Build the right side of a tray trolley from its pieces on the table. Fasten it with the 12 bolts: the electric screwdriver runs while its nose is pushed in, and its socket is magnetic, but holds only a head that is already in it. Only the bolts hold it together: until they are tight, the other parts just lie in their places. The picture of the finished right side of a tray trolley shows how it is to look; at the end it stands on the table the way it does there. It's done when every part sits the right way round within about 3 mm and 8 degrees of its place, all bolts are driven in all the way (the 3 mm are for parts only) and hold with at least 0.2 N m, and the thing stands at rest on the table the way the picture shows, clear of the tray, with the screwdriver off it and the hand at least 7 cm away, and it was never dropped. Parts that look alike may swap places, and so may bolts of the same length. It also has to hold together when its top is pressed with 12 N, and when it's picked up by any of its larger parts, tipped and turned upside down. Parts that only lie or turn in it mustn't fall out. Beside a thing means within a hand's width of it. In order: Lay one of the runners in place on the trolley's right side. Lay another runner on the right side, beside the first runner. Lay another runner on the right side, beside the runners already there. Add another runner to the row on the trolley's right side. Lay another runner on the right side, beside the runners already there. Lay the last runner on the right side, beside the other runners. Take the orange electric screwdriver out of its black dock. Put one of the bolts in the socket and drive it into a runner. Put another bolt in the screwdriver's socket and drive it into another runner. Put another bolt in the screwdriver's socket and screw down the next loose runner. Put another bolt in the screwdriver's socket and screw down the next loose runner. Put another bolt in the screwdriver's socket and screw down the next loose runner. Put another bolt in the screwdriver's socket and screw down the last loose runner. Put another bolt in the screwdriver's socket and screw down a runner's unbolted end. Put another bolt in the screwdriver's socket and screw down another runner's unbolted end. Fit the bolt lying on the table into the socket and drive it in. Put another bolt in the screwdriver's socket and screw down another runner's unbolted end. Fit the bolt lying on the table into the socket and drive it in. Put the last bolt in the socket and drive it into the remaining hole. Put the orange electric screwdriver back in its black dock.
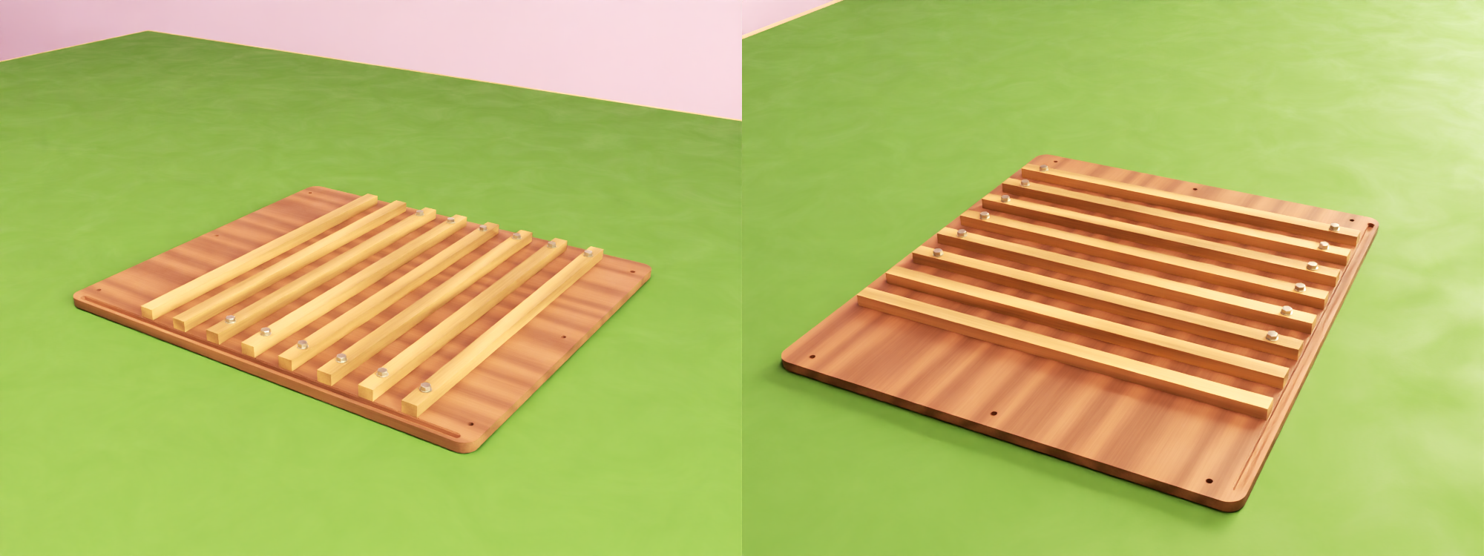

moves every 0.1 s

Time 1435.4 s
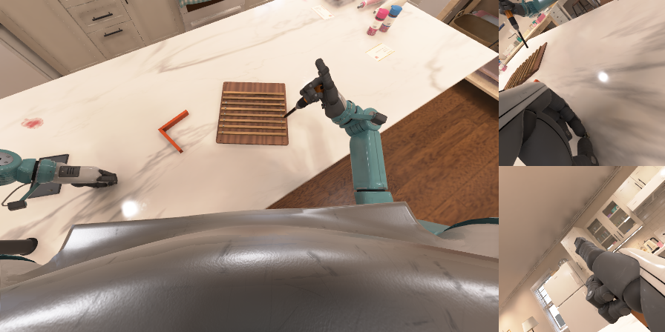C568 R528578325407487465473459587000t565595579i522538560m505535557e577605252 L380639288507600502403507477000t518463606i519445608m506457574e371564224 E496568

Lt500498500i501505500
hold
hold
Lt500501500i500500499
Lt500498498i500502498m500500498
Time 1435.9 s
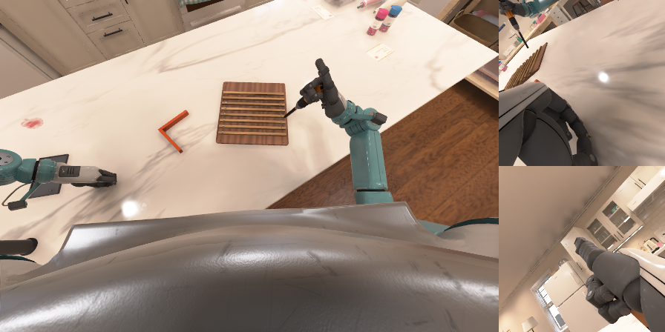C568 R528578325407487465473459587000t565595579i522538560m505535557e577605252 L380639288507600502403507477000t518462606i519448608m506457574e371564224 E496568

Lt500497498i500503498m500500497
hold
L500501499t501496499i501504498m500500497
L500500499m500500497
L500497500t501498500i501503499m500500497
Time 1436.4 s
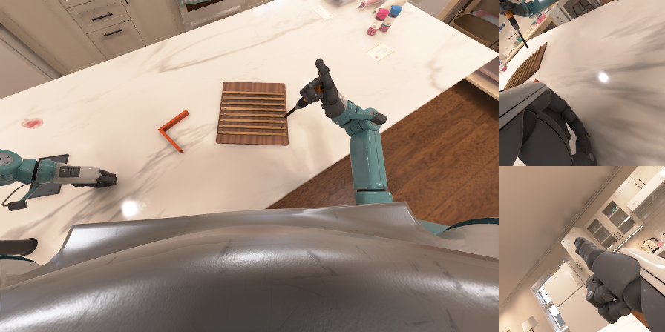C568 R530576326407487466473459587000t565595579i522538560m505535557e578604251 L382638289507600501403507478000t518461605i519448607m506456570e372563225 E496568

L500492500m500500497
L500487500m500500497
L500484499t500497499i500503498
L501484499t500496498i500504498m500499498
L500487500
